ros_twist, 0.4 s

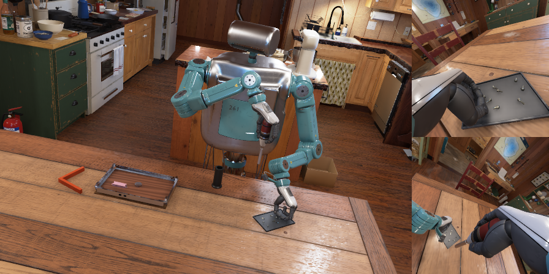R 431 97 347, -1 -3 -100, 59 81 -3, 25, tips 15 24 124, 24 65 125, 7 64 125. L 443 231 -2, 28 -19 -94, -57 -82 0, 0, tips 18 -39 106, 19 -52 107, 6 -43 68. Base. Camera 1667 0 911, -89 -9 -44, -16 98 12

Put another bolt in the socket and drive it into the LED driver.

right_twist: {linear: {x: 0.000, y: 0.000, z: 0.000}, angular: {x: 0.00, y: 0.00, z: 0.00}}
right_gripper: {position: 0.010}
right_thumb: {thumb_x: 0.000, thumb_y: 0.000, thumb_z: 0.000}
right_index: {index_x: 0.000, index_y: 0.000, index_z: 0.000}
right_middle: {middle_x: 0.000, middle_y: 0.000, middle_z: 0.000}
left_twist: {linear: {x: -0.001, y: 0.000, z: 0.031}, angular: {x: 0.00, y: 0.00, z: 0.00}}
left_gripper: {position: 0.000}
left_thumb: {thumb_x: 0.000, thumb_y: 0.000, thumb_z: 0.000}
left_index: {index_x: 0.000, index_y: 0.000, index_z: 0.000}
left_middle: {middle_x: 0.000, middle_y: -0.003, middle_z: -0.007}
cmd_vel: {linear: {x: 0.000, y: 0.000}, angular: {z: 0.000}}
